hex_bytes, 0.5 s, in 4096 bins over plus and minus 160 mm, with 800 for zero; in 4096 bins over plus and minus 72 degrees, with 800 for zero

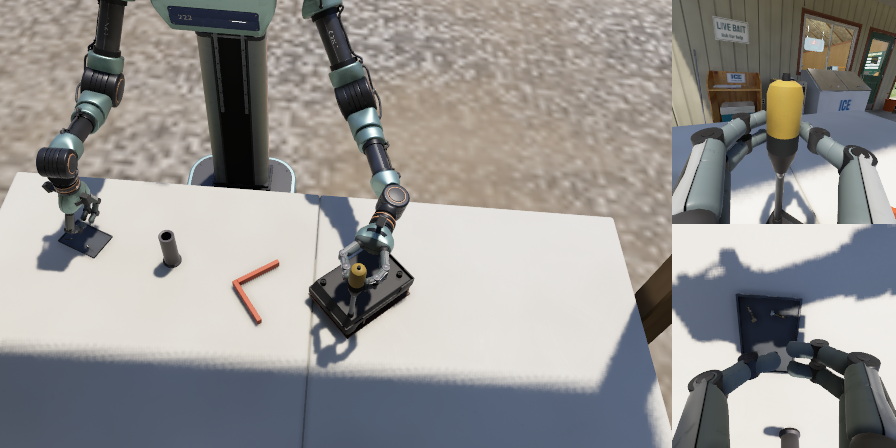R -552 1360 953, 4 100 -2, 31 0 95, 5, tips 0 -12 130, 12 10 130, -12 10 131. L 133 1173 707, -38 -2 -92, -92 0 38, 30, tips 0 23 144, 12 -24 146, -12 -24 146. Base. Camera 2164, 6 81 59, 100 -7 0

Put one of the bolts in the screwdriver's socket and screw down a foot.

800800800800800800F5D8008008008008008008008008007E8801804800800800E14800800800800800800800800800800800800
